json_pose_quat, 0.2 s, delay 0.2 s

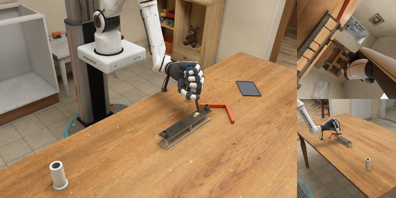R 753 -127 185, 62 -78 7, 78 62 7, 0, tips 49 92 145, 29 58 91, 8 55 94, -14 49 88, -29 46 85. Base. Camera 1249 -845 717, -59 59 -55, 70 72 1
{"arm": {"position": [0.753, -0.127, 0.185], "rotation": [0.668, 0.319, 0.604, -0.294], "gripper": 0.000, "thumb": [0.049, 0.092, 0.145], "index": [0.029, 0.058, 0.091], "middle": [0.008, 0.055, 0.094], "ring": [-0.014, 0.049, 0.088], "little": [-0.029, 0.046, 0.085]}, "base": [0.000, 0.000, 0.000]}

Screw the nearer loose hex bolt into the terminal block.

{"arm": {"position": [0.751, -0.127, 0.185], "rotation": [0.667, 0.317, 0.607, -0.295], "thumb": [0.049, 0.093, 0.145], "index": [0.029, 0.067, 0.085], "middle": [0.008, 0.064, 0.083], "ring": [-0.015, 0.057, 0.075], "little": [-0.031, 0.053, 0.067]}}
